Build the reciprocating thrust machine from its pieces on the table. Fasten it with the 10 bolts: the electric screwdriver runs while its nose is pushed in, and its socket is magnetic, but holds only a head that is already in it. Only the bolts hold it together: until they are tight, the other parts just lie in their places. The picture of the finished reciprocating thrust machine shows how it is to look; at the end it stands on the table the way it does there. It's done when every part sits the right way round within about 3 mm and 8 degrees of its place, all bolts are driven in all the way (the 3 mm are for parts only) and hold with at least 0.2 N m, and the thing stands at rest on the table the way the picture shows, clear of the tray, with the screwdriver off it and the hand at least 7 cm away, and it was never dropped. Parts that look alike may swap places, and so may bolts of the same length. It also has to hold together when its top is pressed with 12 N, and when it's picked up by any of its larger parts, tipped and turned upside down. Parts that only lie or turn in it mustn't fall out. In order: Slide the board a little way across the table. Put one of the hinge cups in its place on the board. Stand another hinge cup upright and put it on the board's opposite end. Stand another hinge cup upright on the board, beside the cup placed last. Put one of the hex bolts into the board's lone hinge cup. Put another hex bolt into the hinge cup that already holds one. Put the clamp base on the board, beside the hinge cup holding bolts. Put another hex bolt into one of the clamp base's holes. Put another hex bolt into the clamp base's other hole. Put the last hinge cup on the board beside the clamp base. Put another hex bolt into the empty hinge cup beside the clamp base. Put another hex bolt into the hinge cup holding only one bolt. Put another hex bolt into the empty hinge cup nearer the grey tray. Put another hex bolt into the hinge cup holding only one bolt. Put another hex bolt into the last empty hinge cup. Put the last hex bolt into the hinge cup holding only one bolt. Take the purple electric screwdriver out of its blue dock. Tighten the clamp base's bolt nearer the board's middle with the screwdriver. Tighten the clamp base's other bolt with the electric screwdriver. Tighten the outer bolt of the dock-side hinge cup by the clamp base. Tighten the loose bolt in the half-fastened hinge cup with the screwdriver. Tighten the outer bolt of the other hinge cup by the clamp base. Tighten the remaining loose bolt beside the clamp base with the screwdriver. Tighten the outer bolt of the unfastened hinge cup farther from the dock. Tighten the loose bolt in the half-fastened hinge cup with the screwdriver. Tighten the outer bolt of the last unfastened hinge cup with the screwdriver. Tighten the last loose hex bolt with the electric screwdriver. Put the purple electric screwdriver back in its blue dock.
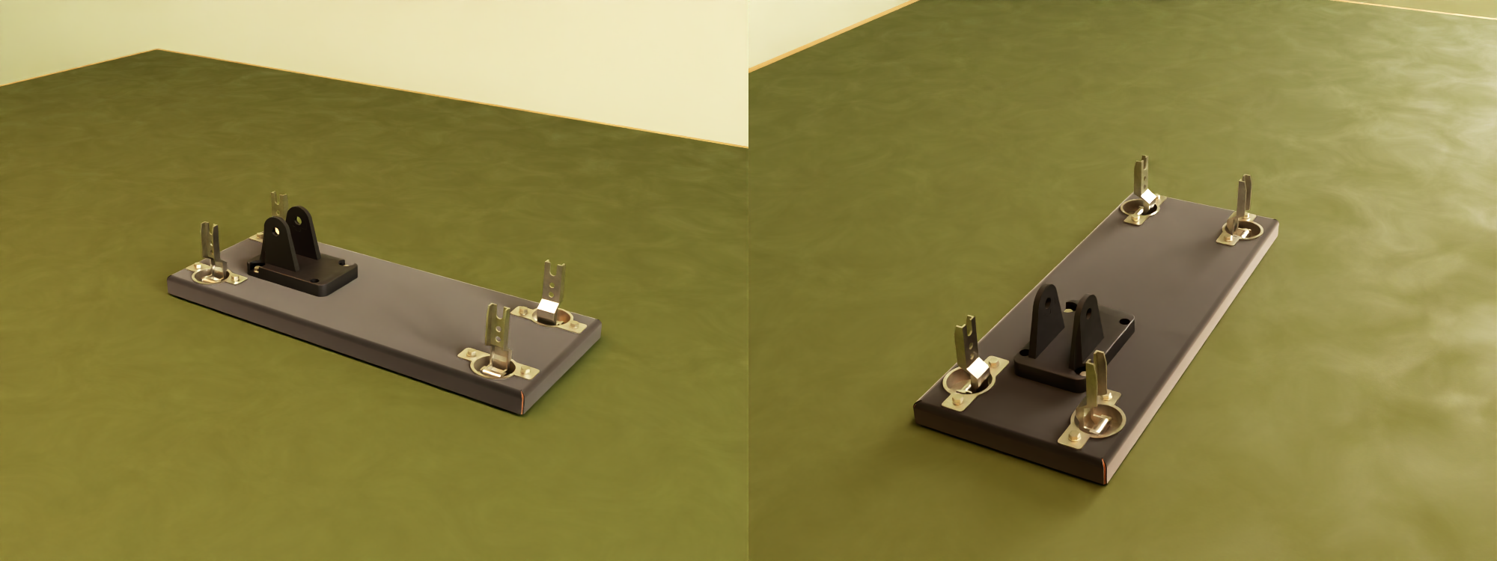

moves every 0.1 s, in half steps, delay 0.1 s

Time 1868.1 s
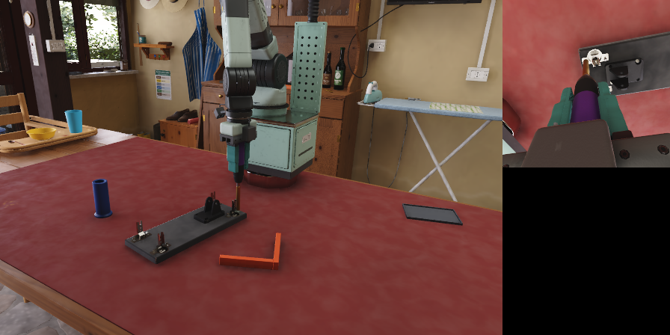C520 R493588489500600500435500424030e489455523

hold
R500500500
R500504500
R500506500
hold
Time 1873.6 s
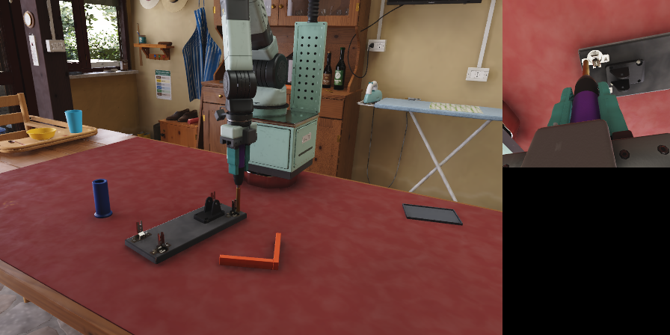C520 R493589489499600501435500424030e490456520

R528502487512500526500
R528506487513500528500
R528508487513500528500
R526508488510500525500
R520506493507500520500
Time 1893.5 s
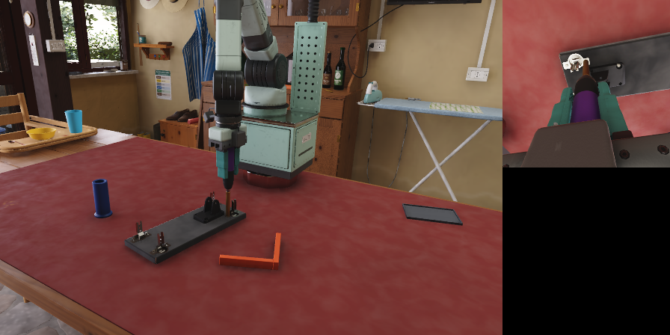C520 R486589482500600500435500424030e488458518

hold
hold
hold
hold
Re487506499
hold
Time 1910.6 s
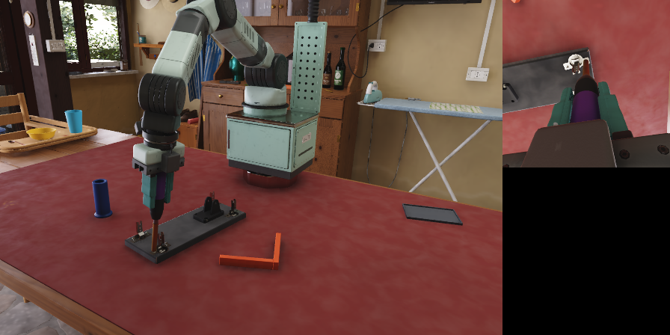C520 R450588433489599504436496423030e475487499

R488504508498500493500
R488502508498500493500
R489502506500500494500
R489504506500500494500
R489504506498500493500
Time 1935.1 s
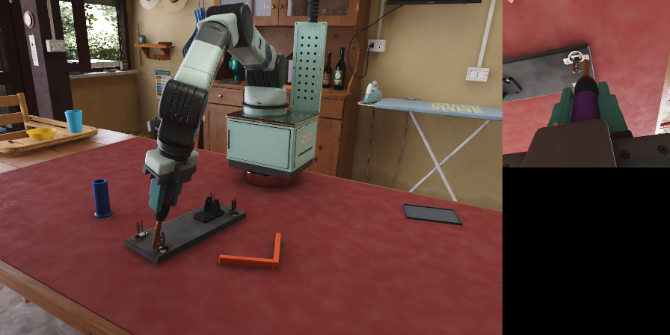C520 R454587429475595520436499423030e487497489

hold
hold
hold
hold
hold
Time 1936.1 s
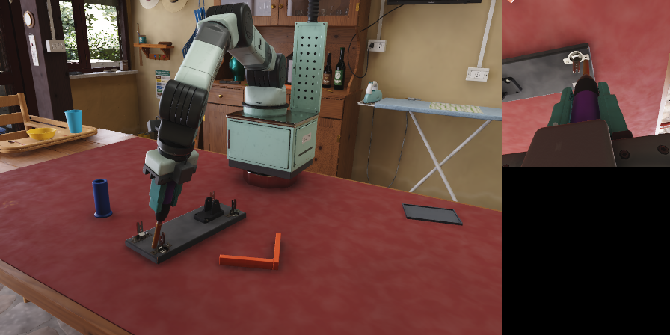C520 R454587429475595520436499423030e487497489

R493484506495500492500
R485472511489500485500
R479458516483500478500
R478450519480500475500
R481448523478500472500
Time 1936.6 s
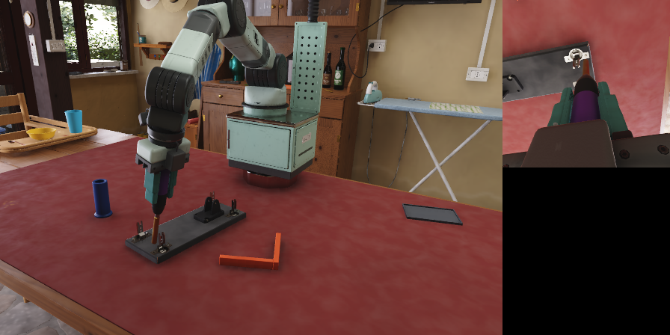C520 R452582431485598513436500423030e481489495

R491456529481500476500
R511474538488500487500
R526496544
R522518532
R513530518503502499500
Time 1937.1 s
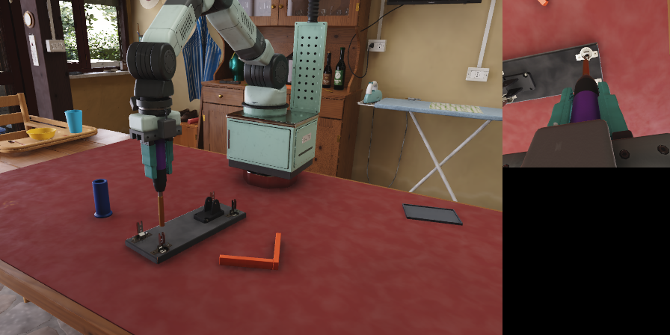C520 R452574440500600499436499423030e473475508

R506528507
R502520501
R498512499
R498508499
R500504500
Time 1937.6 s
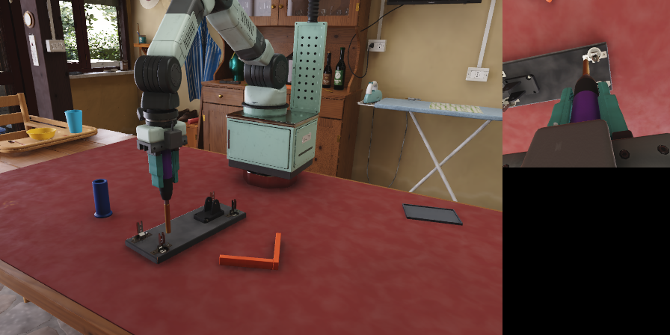C520 R453581442501600500435500424030e472477507

R500502500
hold
hold
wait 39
R503500503497500503500
R504504506494500504500
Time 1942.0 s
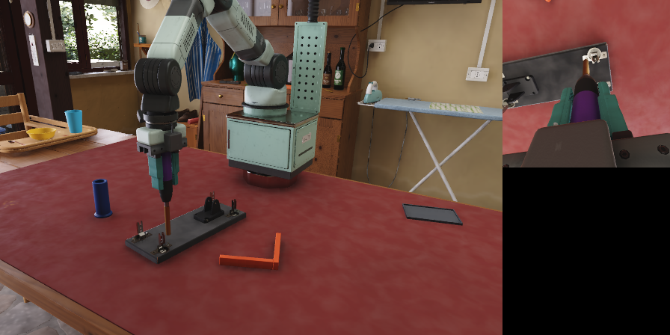C520 R453581442501600500435500424030e472477507

R503504508494500504500
R503504508496500505500
R504504506496500505500
R504504506496500505500
R503504508496500505500
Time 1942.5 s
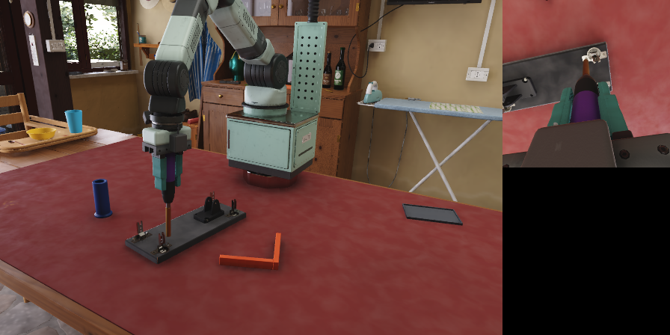C520 R454583444496600495435494424030e475473509

R503506508496500505500
R504506506494500504500
R505506504
R503508503
R501508503499500502500
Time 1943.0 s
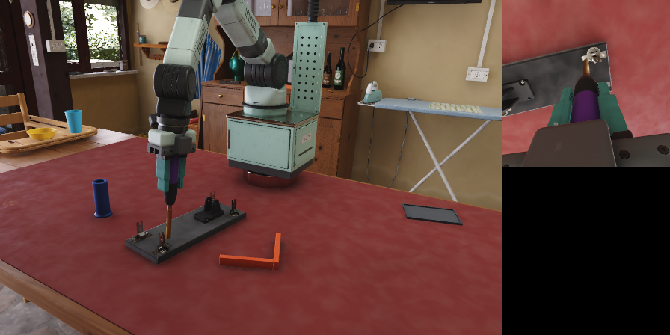C520 R455585445492599491436488424030e476472509

R501508503
R500506500
R498506499
R498504499
R500502500
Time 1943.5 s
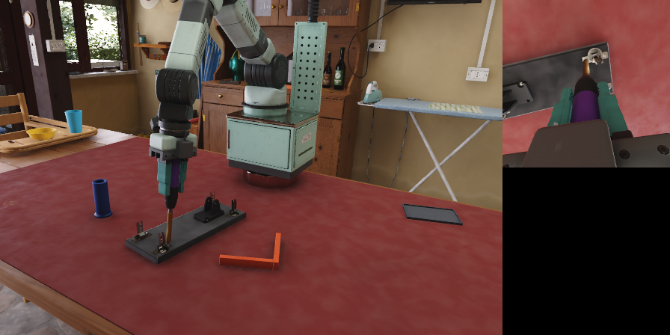C520 R456587446492599491436488424030e477473508

R500502500
R498502499
hold
R498502499
R499500497
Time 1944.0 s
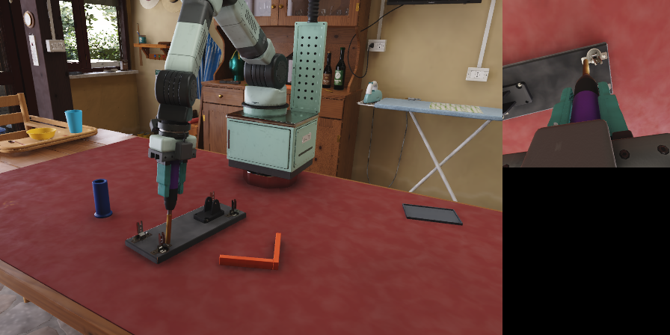C520 R455588445492599491436488424030e476473508

hold
R498502499
hold
R500502500
hold
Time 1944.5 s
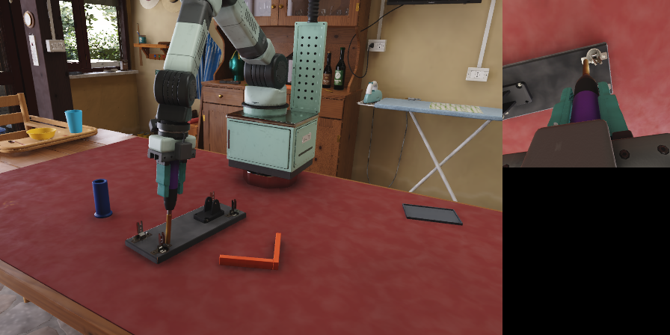C520 R455588445492599491436488424030e476474508

hold
R498502499501500498500
R497502497503500497500
R496500494507500494500
R494498493507498494500
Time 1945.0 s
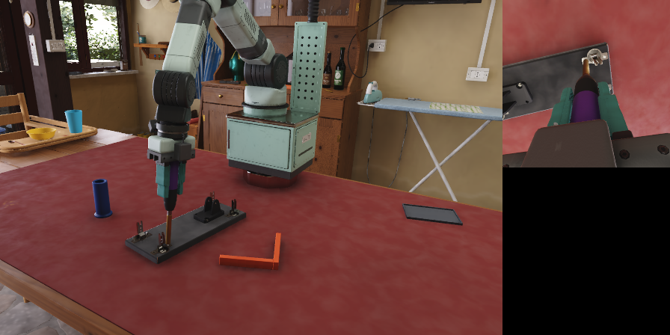C520 R455588445493599492435490424030e475474508

R494498493507500494500
R494498493506500496500
R494498493506500496500
R494498493506500496500
R497500497503500497500
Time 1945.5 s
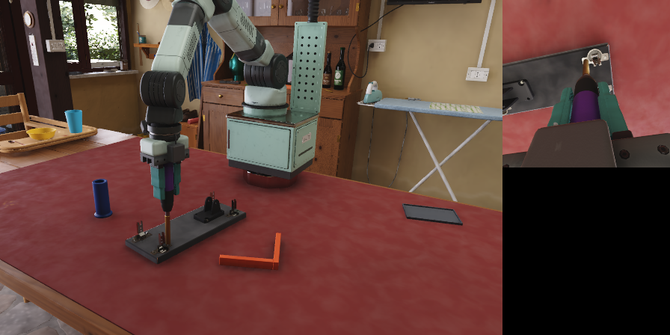C520 R453588443499600498435498424030e472479506

R498500499
hold
hold
hold
hold
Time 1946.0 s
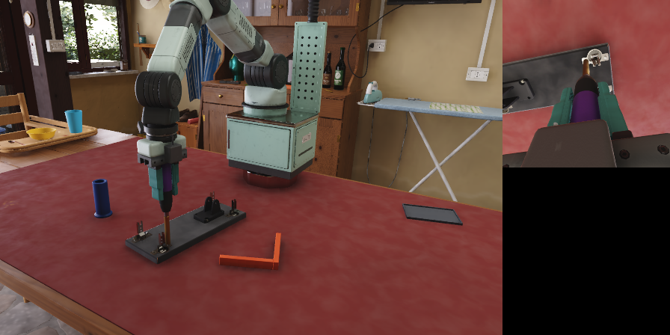C520 R453588443500600500435500424030e471480506

hold
hold
hold
hold
hold
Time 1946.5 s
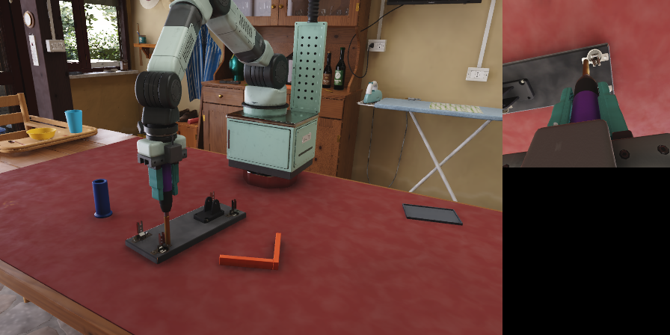C520 R453588443500600500435500424030e471480506

hold
hold
hold
hold
hold
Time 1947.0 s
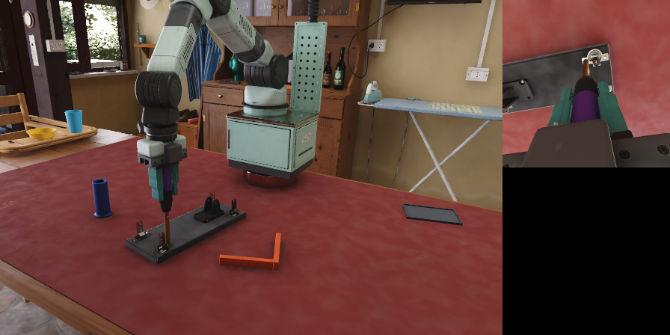C520 R453588443500600500435500424030e471480506

hold
hold
hold
hold
hold
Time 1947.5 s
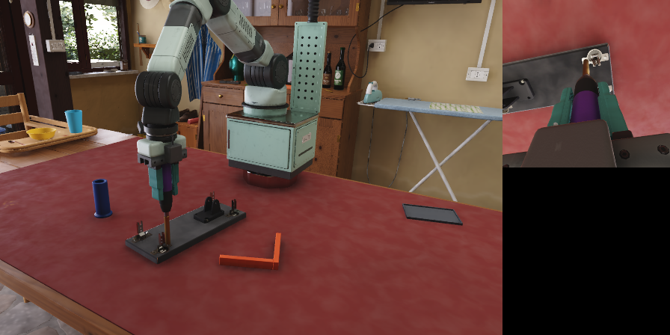C520 R453588443500600500435500424030e471480506

hold
hold
hold
hold
hold
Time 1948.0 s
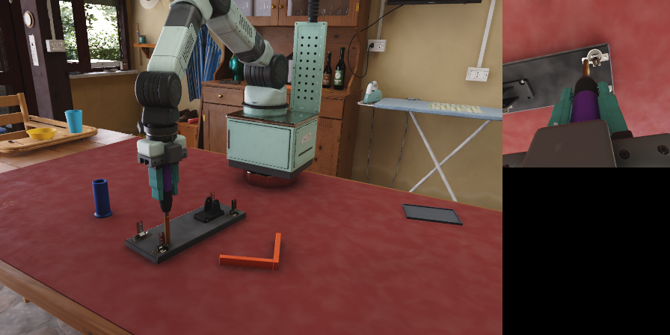C520 R453588443500600500435500424030e471480506

hold
hold
hold
hold
hold
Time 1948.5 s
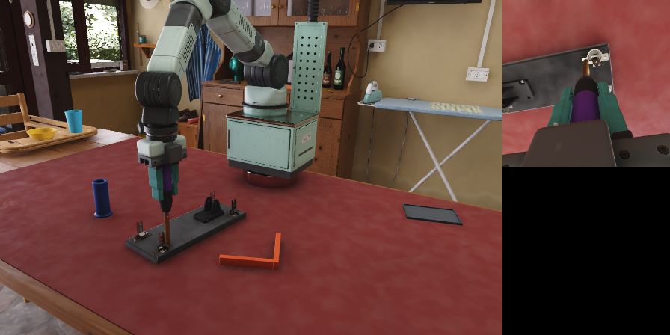C520 R453588443500600500435500424030e471480506

R500504500
R500506500
hold
R500506500
hold
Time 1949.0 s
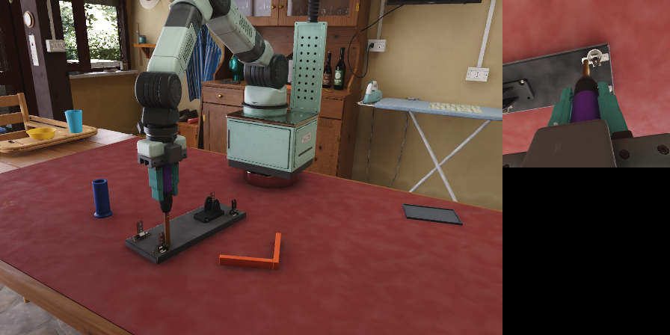C520 R453588443500600500435500424030e471480506

R500508500
hold
hold
hold
hold
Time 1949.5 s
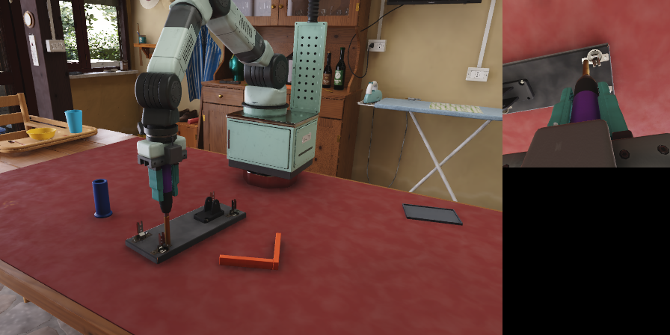C520 R453588443500600500435500424030e471481505

R500508500
hold
hold
hold
R500508500
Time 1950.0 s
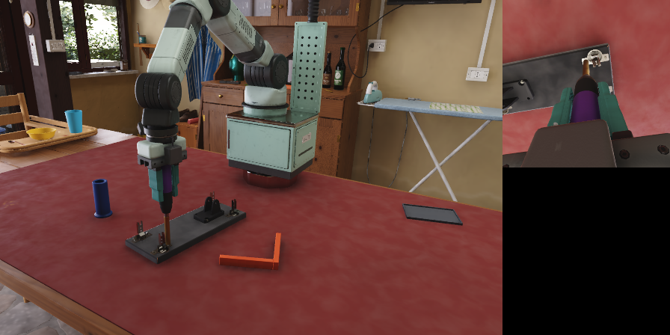C520 R453589443500600500435500424030e471481505

hold
hold
hold
hold
R500508500
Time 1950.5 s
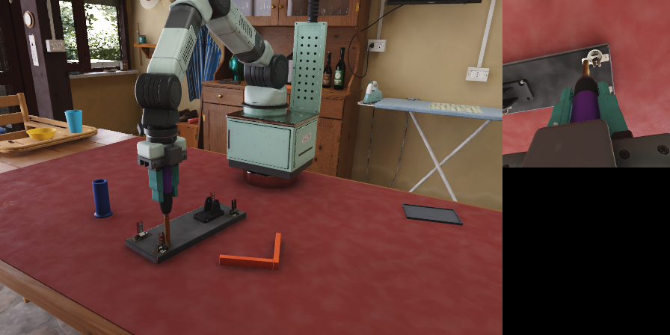C520 R453589443500600500435500424030e471481505

hold
hold
hold
hold
R500508500
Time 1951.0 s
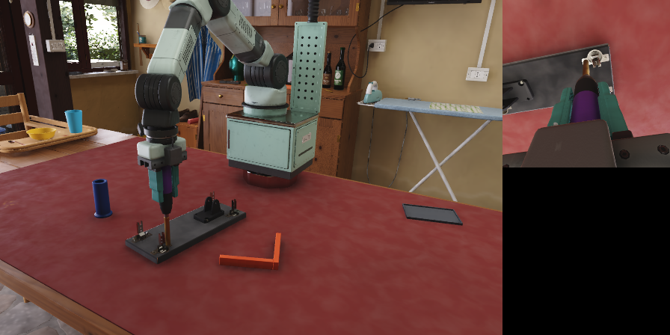C520 R453589443500600500435500424030e471481505

hold
hold
hold
R500508500
hold
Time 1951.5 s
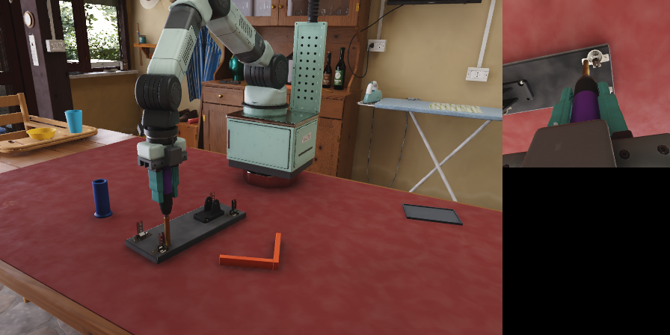C520 R453589443500600500435500424030e471481505

hold
hold
hold
hold
hold
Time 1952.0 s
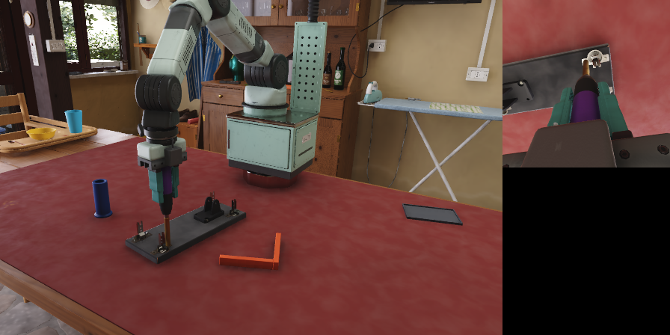C520 R453589443500600500435500424030e471481505

R500508500
hold
hold
hold
hold
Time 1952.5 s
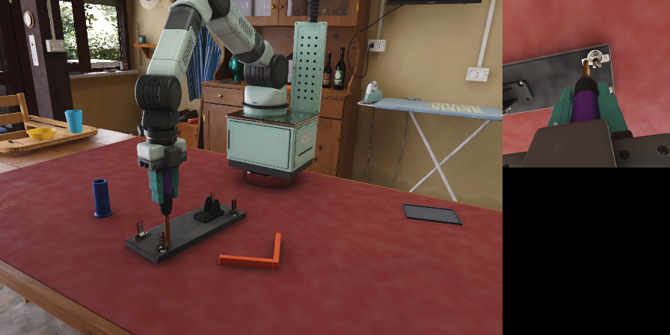C520 R453589443500600500436500424030e471481505

hold
hold
hold
hold
hold
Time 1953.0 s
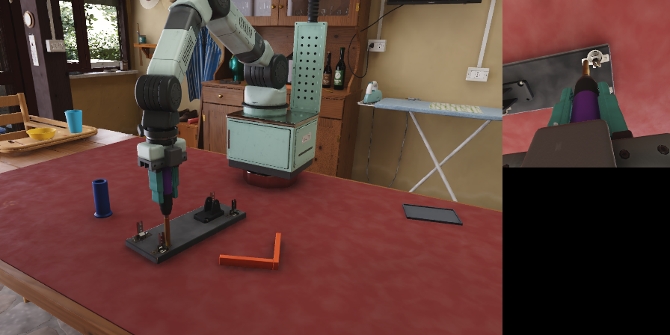C520 R453589443500600500436500424030e471481505

hold
hold
hold
hold
hold
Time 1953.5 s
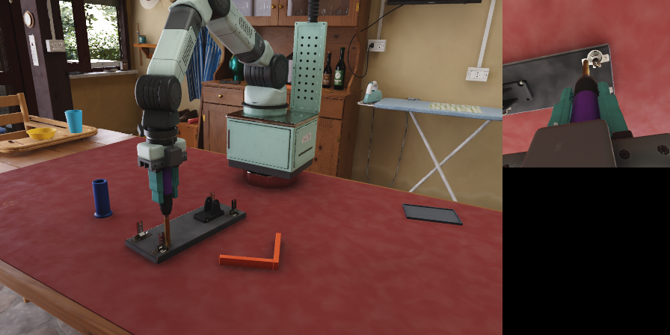C520 R453589443500600500435500424030e471481505

R502506501499500502500
R511504500500500511500
R520500499501500520500
R529502498503500527500
R530506499501500530500
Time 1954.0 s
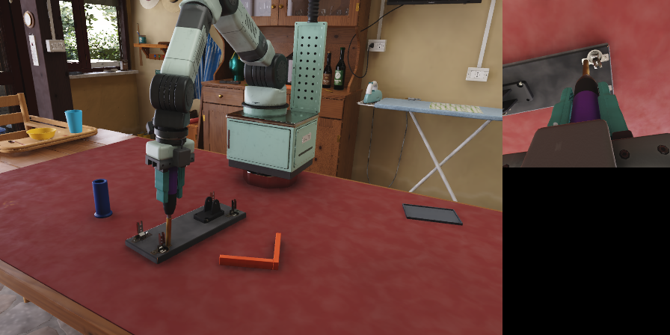C520 R457589442488599501436493424030e480478502

R532508499501500532500
R530506499502500529500
R523506500501500524500
R517506500502500518500
R508500501
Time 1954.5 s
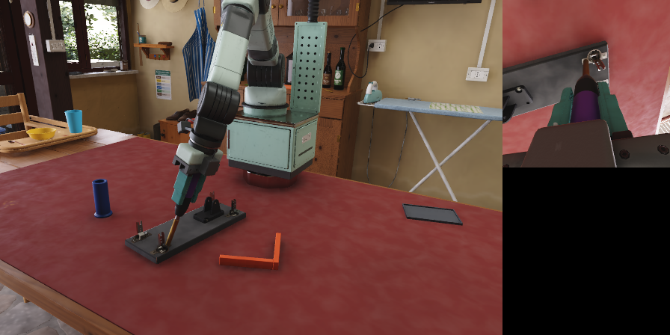C520 R463590442465594501440478423030e498477497

R502492501
R497482501500500494500
R496476500499500491500
R496482499498500493500
hold
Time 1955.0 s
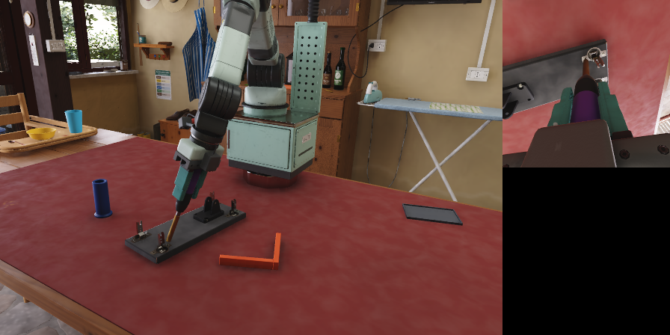C520 R463587442467594501439480423030e497475498

hold
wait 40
R498496499501500498500
R491486501502500490500
R482472502501500481500
R474458501500500472500
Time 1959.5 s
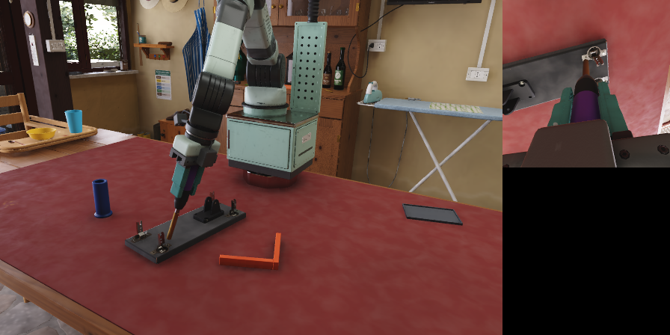C520 R462585442472596502438483423030e495474499

R468450501498500467500
R457448501498500465500
R450454502497500469500
R430472510498500482500
R415486515498500493500
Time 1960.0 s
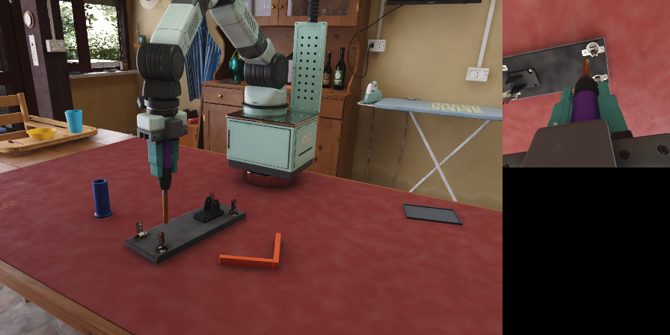C520 R451573443499600500436500423030e476473509

R419500516
R429506513
R454520508
R474530505
R490530503
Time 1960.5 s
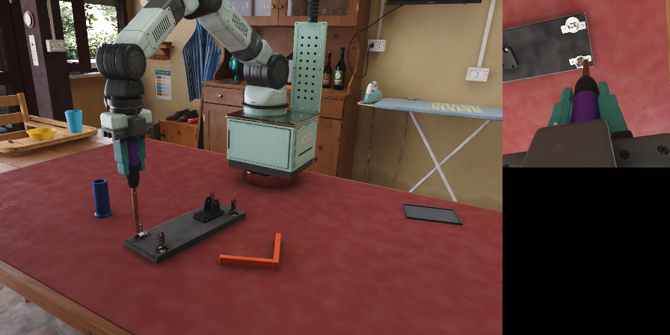C520 R434576446501600500436500423030e465478512

R497524501
R500514500
R500510500
hold
R501502498
